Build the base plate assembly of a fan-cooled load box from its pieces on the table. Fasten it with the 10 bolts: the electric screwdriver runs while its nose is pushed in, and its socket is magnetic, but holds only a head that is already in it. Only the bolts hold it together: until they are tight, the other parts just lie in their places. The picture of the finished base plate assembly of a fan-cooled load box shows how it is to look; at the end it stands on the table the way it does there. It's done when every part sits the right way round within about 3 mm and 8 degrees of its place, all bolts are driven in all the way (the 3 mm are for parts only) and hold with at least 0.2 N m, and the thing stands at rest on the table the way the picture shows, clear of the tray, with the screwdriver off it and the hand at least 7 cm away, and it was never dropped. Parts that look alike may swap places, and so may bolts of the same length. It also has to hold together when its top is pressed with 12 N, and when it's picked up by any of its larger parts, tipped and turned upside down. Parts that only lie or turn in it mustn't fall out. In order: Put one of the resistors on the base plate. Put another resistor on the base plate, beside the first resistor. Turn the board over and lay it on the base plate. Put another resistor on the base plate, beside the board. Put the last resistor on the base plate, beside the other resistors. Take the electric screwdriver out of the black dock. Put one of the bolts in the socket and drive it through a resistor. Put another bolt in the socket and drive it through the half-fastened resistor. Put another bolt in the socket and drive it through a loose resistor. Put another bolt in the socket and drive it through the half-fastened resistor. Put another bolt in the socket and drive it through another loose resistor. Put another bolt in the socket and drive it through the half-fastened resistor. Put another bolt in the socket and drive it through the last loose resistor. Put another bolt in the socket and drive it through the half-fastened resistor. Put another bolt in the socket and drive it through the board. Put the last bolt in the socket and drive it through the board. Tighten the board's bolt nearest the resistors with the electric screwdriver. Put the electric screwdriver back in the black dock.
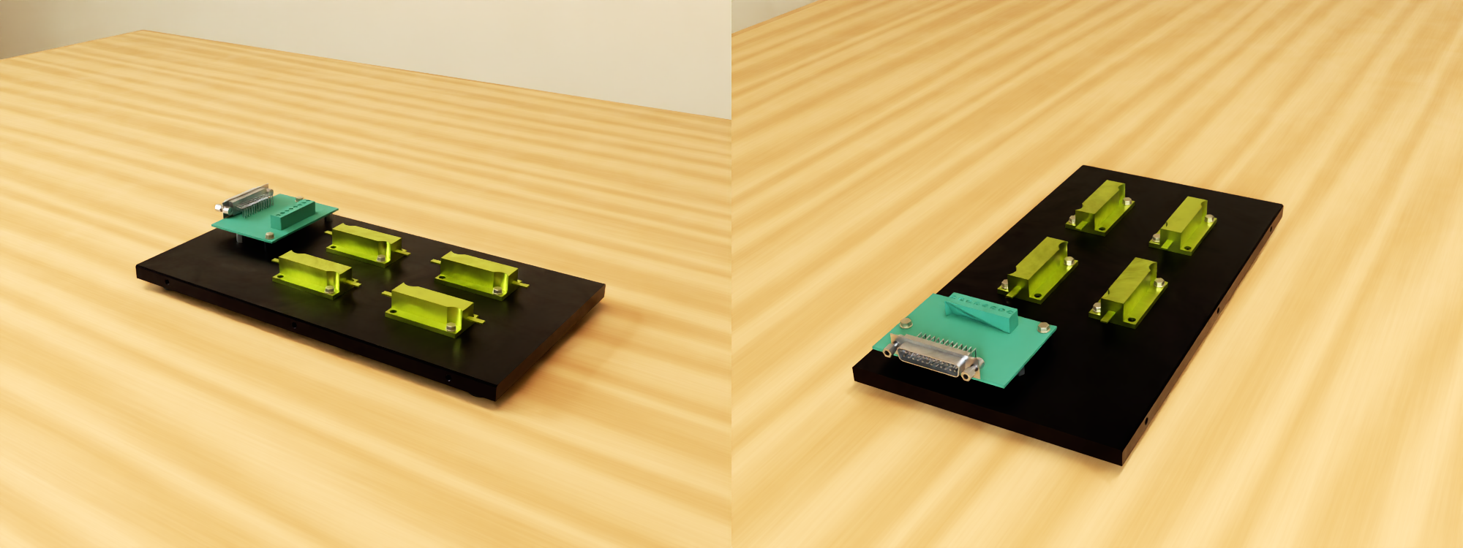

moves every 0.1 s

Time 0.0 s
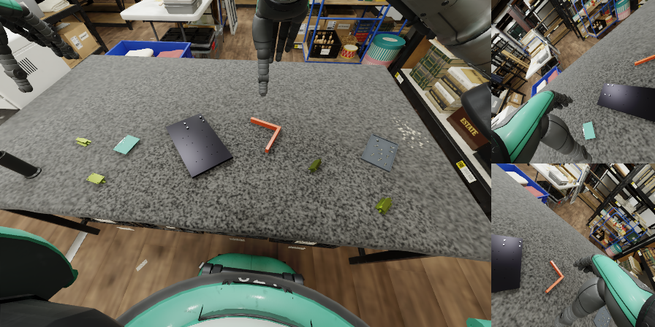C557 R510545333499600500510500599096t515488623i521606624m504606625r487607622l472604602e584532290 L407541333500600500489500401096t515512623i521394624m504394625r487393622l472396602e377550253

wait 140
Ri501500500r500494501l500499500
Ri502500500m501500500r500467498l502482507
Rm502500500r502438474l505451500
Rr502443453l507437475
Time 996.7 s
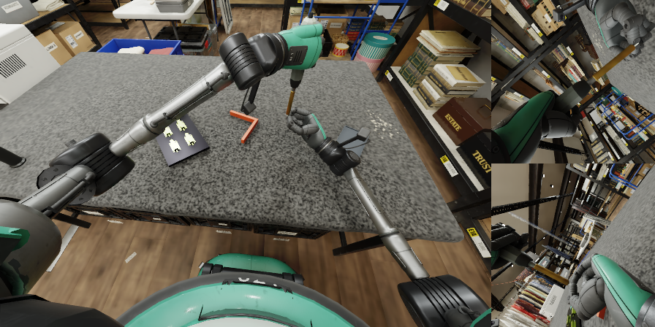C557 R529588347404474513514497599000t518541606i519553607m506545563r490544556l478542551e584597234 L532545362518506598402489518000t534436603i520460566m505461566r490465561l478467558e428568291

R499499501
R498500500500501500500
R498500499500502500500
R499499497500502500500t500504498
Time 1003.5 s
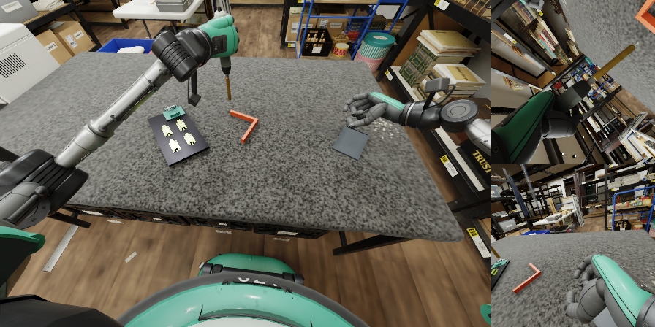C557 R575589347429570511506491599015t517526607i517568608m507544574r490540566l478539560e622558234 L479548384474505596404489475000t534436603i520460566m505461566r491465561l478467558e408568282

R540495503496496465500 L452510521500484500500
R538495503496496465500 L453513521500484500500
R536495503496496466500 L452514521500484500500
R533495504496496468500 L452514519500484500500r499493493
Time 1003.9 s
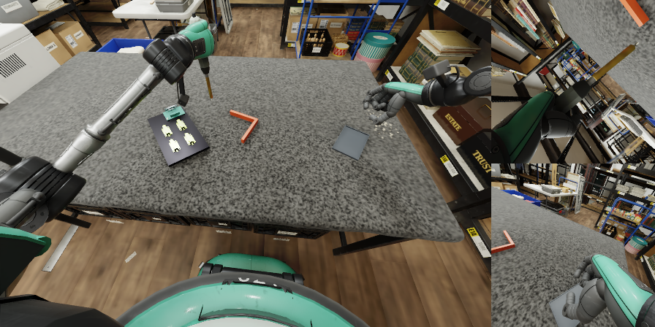C557 R592588348468595504498495600017t517525607i517569608m507544574r490540566l478539560e623551238 L459553392454505589412489454000t534436603i520460566m505461566r491465561l478467558e407570279

R529496505497496471500e498491515 L452514519500484500500i501492492
R523497505497497476500 L454515519500485500500
R516497503498498483500 L454517519500486500500
R509498501499499490500 L454519519500487500500
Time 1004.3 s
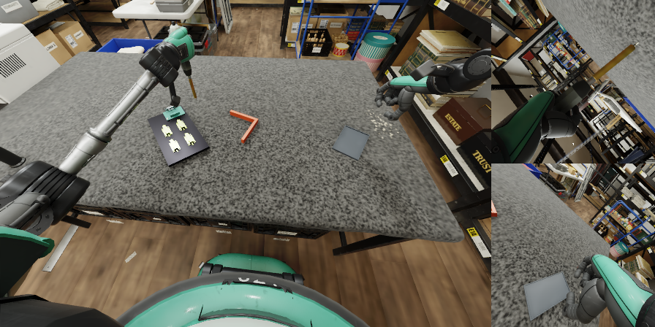C557 R602587349497600500494500600017t517525607i517569608m507544574r490540566l478539560e623549243 L439560399437504577423489437000t534436603i520460566m505461566r490465561l478467558e408572278

R504498500500499495500 L455521519499490500500
L458523518499493499500
L462524515500496499500
L469523511
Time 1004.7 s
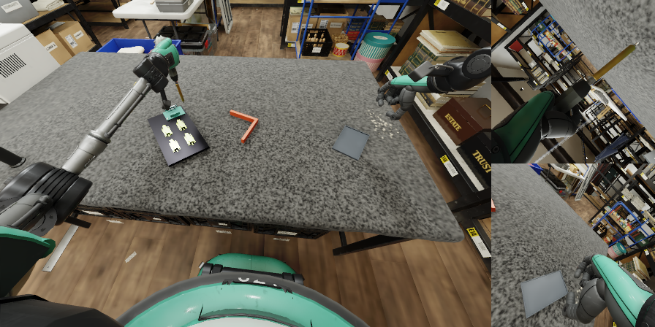C557 R603587350500600500493500600017t517525607i517569608m507544574r490540566l478539560e623549244 L422570406430505571429489431000t534436603i520460566m505461566r490465561l478467558e409573278

L477519507500499500500m501492493
L486513504i502492492
L495509501
L500505500
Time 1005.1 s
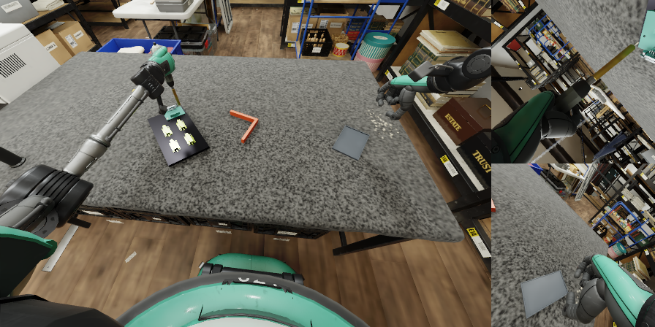C557 R603587350500600500493500600017t517525607i517569608m507544574r490540566l478539560e623549244 L417575408429504571429489430000t534436603i521460565m506461566r491465561l478467558e409574277

hold
Lm499492493
hold
Li500492492
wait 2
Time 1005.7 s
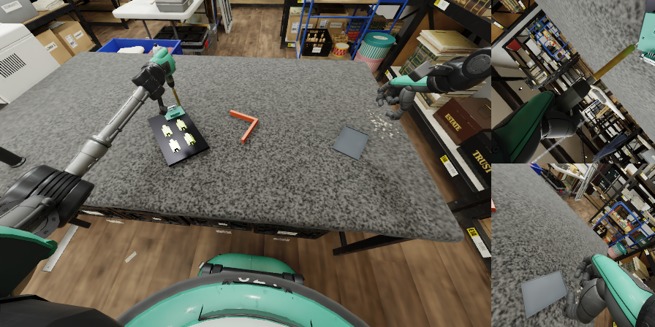C557 R603587350500600500493500600017t517525607i517569608m507544574r490540566l478539560e623549244 L417576408429504571429489430000t534436603i520460566m505461566r490465561l478467558e409574277

hold
hold
L500499499500500499500
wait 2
Ll501492489
Ll500492489
hold
Ll501493490
hold
L499499499
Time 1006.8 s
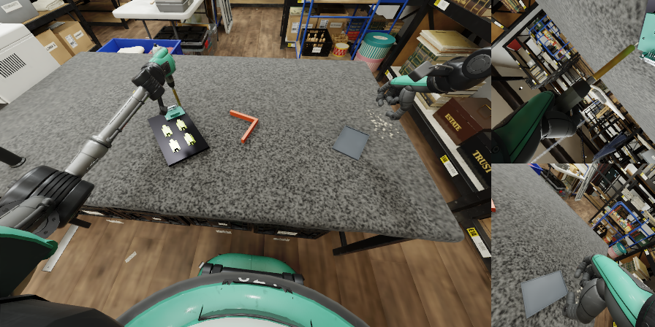C557 R603587350500600500493500600017t517525607i517569608m507544574r490540566l478539560e623549244 L417576408429505571429490430000t534436603i520460566m505461566r490465561l478467558e409574277

L499500499m500493493l500493490
L499501499
L499501498
L500502498
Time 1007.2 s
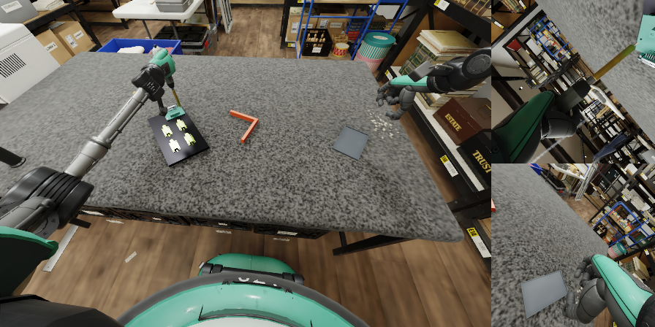C557 R603587350500600500493500600017t517525607i517569608m507544574r490540566l478539560e623549244 L417576407430505571429490430000t534436603i520460566m505461566r490465561l478467558e409574277

hold
L500502499
L500501499
L500502499
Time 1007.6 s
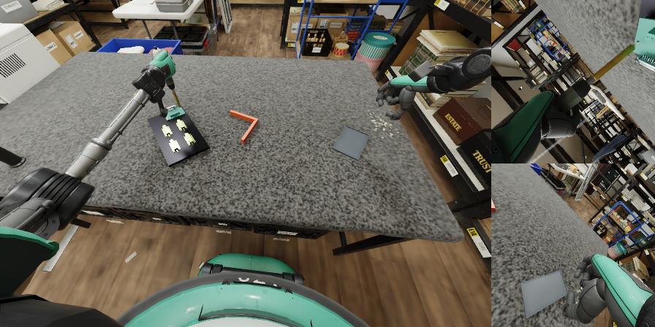C557 R603587350500600500493500600017t517525607i517569608m507544574r490540566l478539560e622549244 L417577407430505571429490430000t534436603i520460566m505461566r490465561l478467558e409575276

L500501499
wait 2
L500500499
hold
Li501492492
hold
L500499500
L500497500
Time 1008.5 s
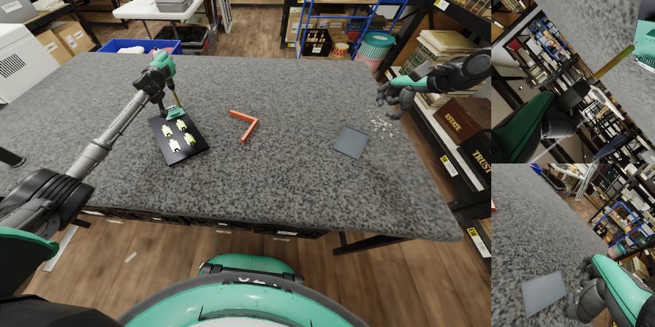C557 R603587350500600500493500600017t517525607i517569608m507544574r490540566l478539560e622549244 L417578407429505571429490430000t534436603i520460566m505461566r490465561l478467558e409575276

L500495500
L501495500
Ll500494490
L501500500
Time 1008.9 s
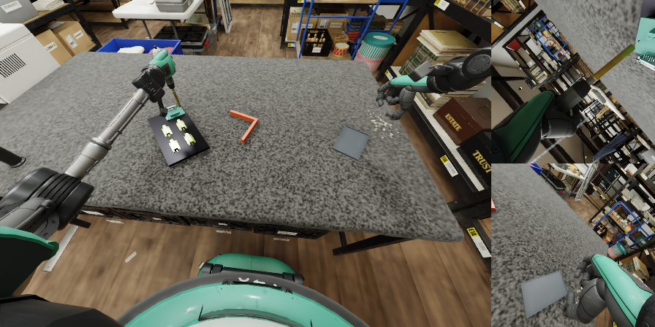C557 R603587349500600500493500600017t517525607i517569608m507544574r490540566l478539560e623549244 L417577407429505571429490430000t534436603i520460566m505461566r490465561l478467558e409575276

hold
L500501500
L500501499l500494490
hold
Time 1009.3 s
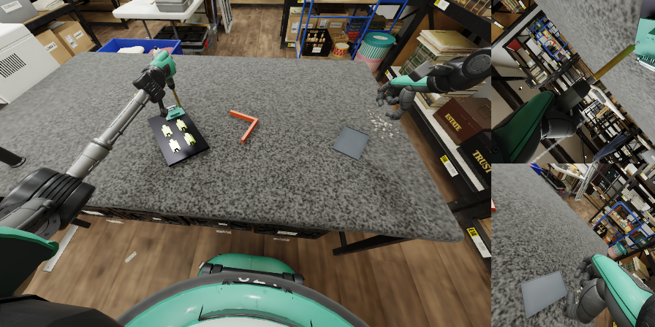C557 R603587350500600500493500600017t517525607i517569608m507544574r490540566l478539560e623549244 L417578407429505571429490430000t534436603i520460566m505461566r490465561l477467558e409575276

hold
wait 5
L500500499i502492493
hold
Ll501494490
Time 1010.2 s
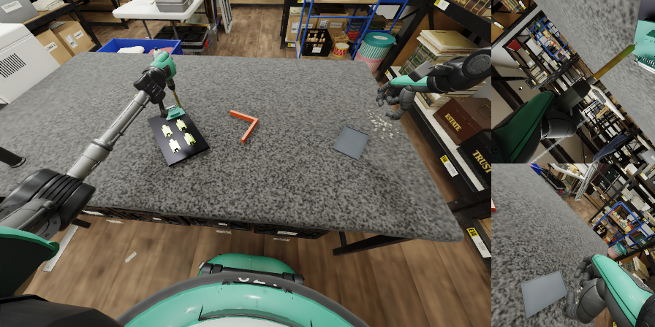C557 R603587350500600500493500600017t517525607i517569608m507544574r490540566l478539560e623549244 L417578407429505571429490430000t534436603i521460566m506461566r490465561l478467558e409575276

hold
hold
Li500492492
hold
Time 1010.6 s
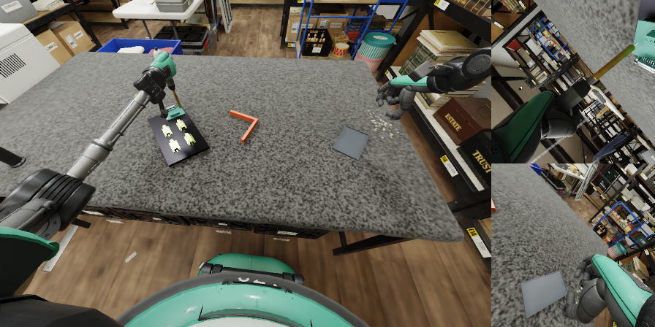C557 R603587350500600500493500600017t517525607i517569608m507544574r490540566l478539560e623549244 L417578407429505571429490430000t534436603i521460566m506461566r491465561l478467558e409575276

hold
L500500500r498493493
hold
hold
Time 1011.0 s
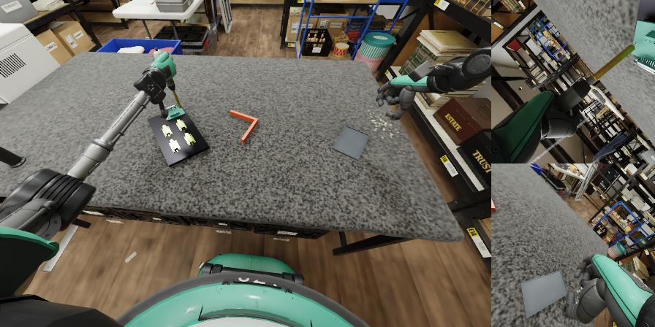C557 R603587350500600500493500600017t517525607i517569608m507544574r490540566l478539560e623549244 L417578407429505571429490430000t534436603i520460566m505461566r490465561l478467558e410575276

Lr499493493
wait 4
Lr500493493
L500498499
hold
L500499499l501493490
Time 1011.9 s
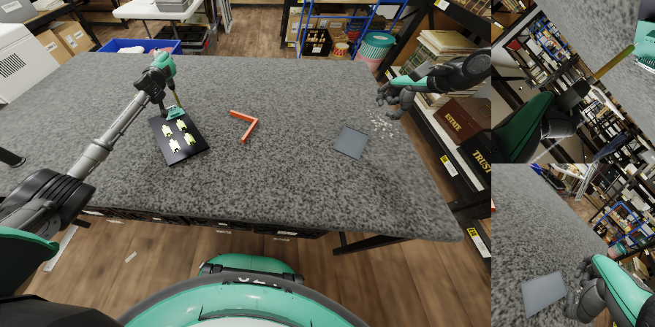C557 R603587350500600500493500600017t517525607i517569608m507544574r490540566l478539560e623549244 L417578407429505571429490430000t534436603i520460566m505461566r491465561l478467558e409575276

L501501499
L501501500m500493492
hold
L500499500l499491490
